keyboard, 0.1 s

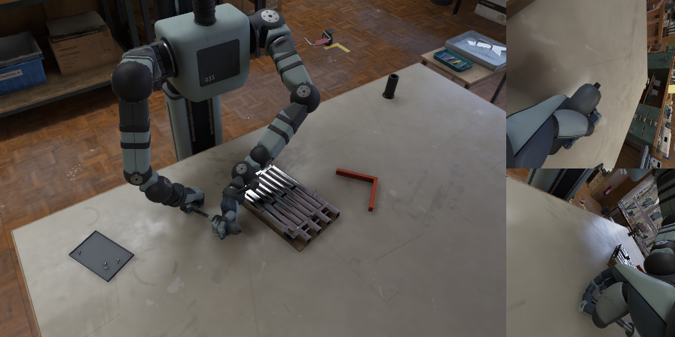R -171 941 750, 5 100 -5, 67 0 74, 0, tips 15 33 90, 16 44 91, 5 37 54, -9 36 48. L -99 875 619, -62 -21 -76, -21 -89 41, 0, tips 31 -55 85, 16 -28 62, 5 -27 61, -7 -24 58. Base. Camera 939, 1 71 70, 100 -1 0

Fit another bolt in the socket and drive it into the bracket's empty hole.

L> a1 w1
